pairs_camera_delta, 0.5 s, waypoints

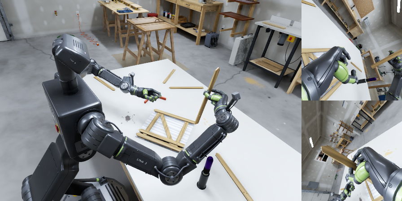R 270 -49 936, -56 -54 63, 79 -14 59, 11, tips 17 29 106, 17 66 107, 7 45 63, -10 43 56, -22 42 51. L 34 -12 1199, 57 50 -65, -80 13 -59, 24, tips 16 -20 107, 16 -74 107, 6 -43 74, -10 -40 66, -21 -39 59. Base. Camera 942, 4 -81 -59

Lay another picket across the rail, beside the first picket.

R: position x=+0 y=+0 z=+0 grip=-11 thumb thumb_x=+2 thumb_y=+9 thumb_z=-4 index index_x=+1 index_y=-9 index_z=-4 middle middle_x=+0 middle_y=+0 middle_z=+0 ring ring_x=+0 ring_y=+0 ring_z=+0 little little_x=+0 little_y=+0 little_z=+0 | L: position x=+0 y=+0 z=+0 rotation rx=+0.0 ry=-0.1 rz=+0.0 thumb thumb_x=+0 thumb_y=+0 thumb_z=+0 index index_x=-1 index_y=+0 index_z=+0 middle middle_x=+0 middle_y=+0 middle_z=+0 ring ring_x=+0 ring_y=+0 ring_z=+0 little little_x=+0 little_y=+0 little_z=+0 | base forward=+14 left=+19 turn_left=-13.4
